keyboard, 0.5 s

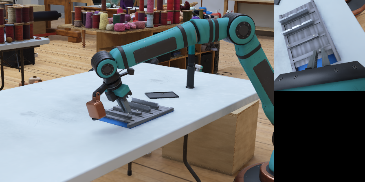R -31 516 1719, 37 86 35, 68 1 -73, 14. Base. Camera 572, 1 25 97, 100 -2 0

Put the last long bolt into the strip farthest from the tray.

> r3 z2
